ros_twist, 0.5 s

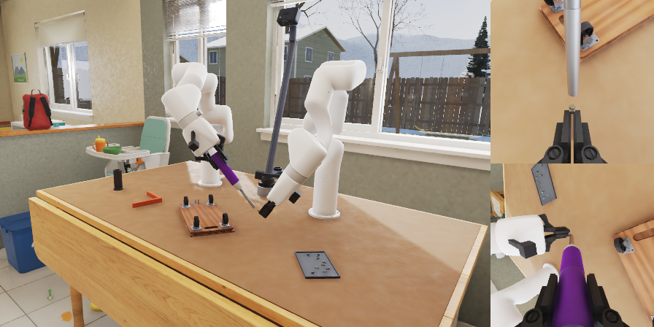R 476 131 259, -28 56 -78, 33 -71 -62, 31. L 402 285 99, 24 -52 -82, -91 -42 0, 2. Camera 1305 929 500, -76 -62 -21, -64 77 2

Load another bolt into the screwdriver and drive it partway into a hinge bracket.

right_twist: {linear: {x: 0.000, y: 0.001, z: 0.002}, angular: {x: 0.01, y: -0.01, z: 0.00}}
right_gripper: {position: 0.000}
left_twist: {linear: {x: 0.001, y: -0.003, z: 0.003}, angular: {x: 0.00, y: 0.00, z: 0.00}}
left_gripper: {position: 0.001}
